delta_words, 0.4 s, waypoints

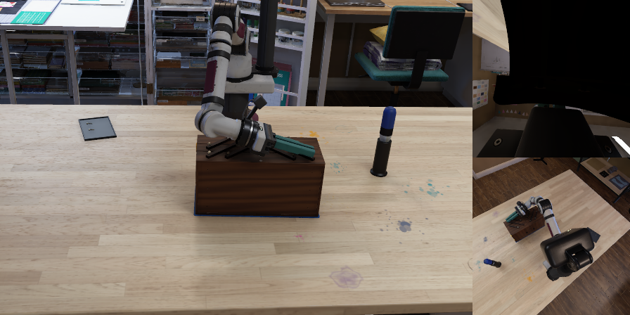R 199 631 1209, 96 28 4, -4 -1 100, 6. Camera 808, 2 48 88, 100 -4 0

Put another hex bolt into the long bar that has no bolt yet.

R down 3 tipaway 0 close 6
